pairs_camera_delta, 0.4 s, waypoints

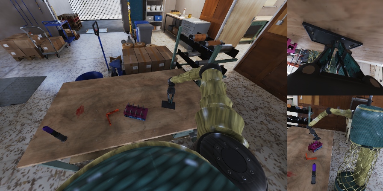R 292 67 1054, -10 99 -5, 99 10 -9, 12. Base. Head -27 47. Camera 1614, 0 -68 -73

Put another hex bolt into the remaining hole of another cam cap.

position x=+0 y=+2 z=+2 rotation rx=-0.1 ry=+0.2 rz=-0.2 | base forward=+0 left=+0 turn_left=+0.0 | head pan=+0.5 tilt=-0.3
